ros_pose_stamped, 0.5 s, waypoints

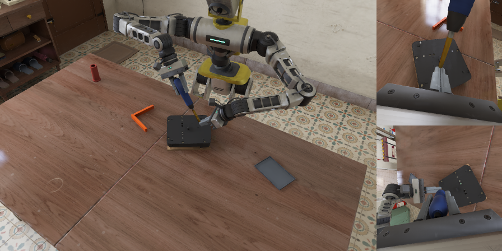R 442 -33 1023, 25 52 -82, 18 -86 -49, 30. L 438 65 874, -1 -72 -69, -100 0 1, 0. Base. Camera 1298 362 1748, -66 -28 -70, -40 92 1
right_pose: {position: {x: 0.4421, y: -0.0335, z: 1.0234}, orientation: {x: -0.952, y: -0.052, z: -0.148, w: 0.263}}
right_gripper: {position: 0.0299}
left_pose: {position: {x: 0.4381, y: 0.0655, z: 0.8743}, orientation: {x: 0.652, y: -0.649, z: 0.274, w: 0.281}}
left_gripper: {position: 0.0000}
base: {forward: 0.0000, left: 0.0000, turn_left: 0.000}

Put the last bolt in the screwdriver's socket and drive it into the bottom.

right_pose: {position: {x: 0.4429, y: -0.0353, z: 1.0234}, orientation: {x: -0.951, y: -0.051, z: -0.147, w: 0.267}}
right_gripper: {position: 0.0001}
left_pose: {position: {x: 0.4381, y: 0.0655, z: 0.8743}, orientation: {x: 0.651, y: -0.648, z: 0.277, w: 0.282}}
base: {forward: -0.0007, left: 0.0000, turn_left: 0.000}
